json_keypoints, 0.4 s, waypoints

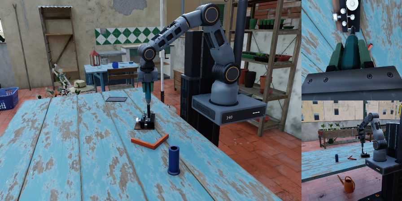R 5 -424 982, -16 5 -99, 26 97 1, 29. Base. Camera 1003 -742 1277, -90 30 -32, 32 95 -3
{"arm": {"points": [24.5, -429.8, 1100.3, -1.4, -447.4, 981.9, 11.3, -399.8, 982.2]}, "base": [0.0, 0.0, 0.000]}

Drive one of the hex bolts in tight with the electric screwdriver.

{"arm": {"points": [25.0, -429.1, 1095.6, 1.6, -432.5, 977.6, 6.8, -413.1, 977.7]}}
